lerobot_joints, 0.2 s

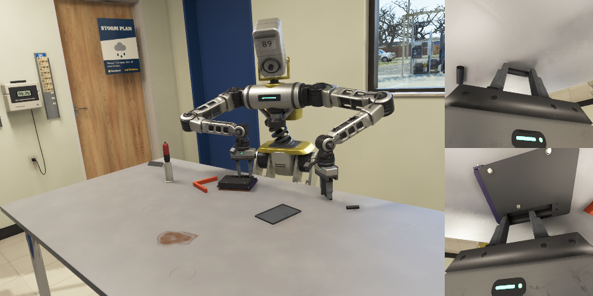R joints 72 29 -100 123 67 -83 85, 290 -64 52, 0 0 -100, 21 -98 0, 43. L joints 72 75 -102 115 72 -66 -4, 340 335 21, 0 0 -100, -75 -66 0, 43. Torso joints 394. Base. Camera 1635 713 549, -81 -54 -23, -53 84 -9
{"right_j1.pos": 72.3, "right_j2.pos": 28.7, "right_j3.pos": -100.2, "right_j4.pos": 122.8, "right_j5.pos": 66.6, "right_j6.pos": -83.5, "right_j7.pos": 84.5, "right_grip.pos": 39, "left_j1.pos": 71.6, "left_j2.pos": 74.6, "left_j3.pos": -101.7, "left_j4.pos": 115.0, "left_j5.pos": 71.6, "left_j6.pos": -66.1, "left_j7.pos": -4.0, "left_grip.pos": 39, "t1.pos": 394.4, "forward.pos": 0.0, "left.pos": 0.0, "turn_left.pos": 0.0}

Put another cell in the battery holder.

{"right_j1.pos": 72.0, "right_j2.pos": 28.1, "right_j3.pos": -100.7, "right_j4.pos": 122.6, "right_j5.pos": 65.8, "right_j6.pos": -83.9, "right_j7.pos": 85.5, "right_grip.pos": 32, "left_j1.pos": 71.6, "left_j2.pos": 74.6, "left_j3.pos": -101.7, "left_j4.pos": 115.0, "left_j5.pos": 71.6, "left_j6.pos": -66.1, "left_j7.pos": -4.0, "left_grip.pos": 32, "t1.pos": 394.4, "forward.pos": -0.2, "left.pos": 0.0, "turn_left.pos": 0.0}
